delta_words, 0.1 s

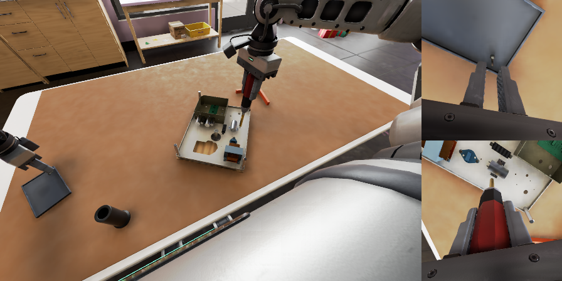R 121 286 395, -1 100 -1, -50 0 87, 31. L -556 453 214, 0 100 0, -91 0 41, 16. Base. Head -25 54. Camera 1247, 0 81 59, 100 0 0

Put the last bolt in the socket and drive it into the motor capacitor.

R up 1 close 31 L right 0 B500500500 E501500
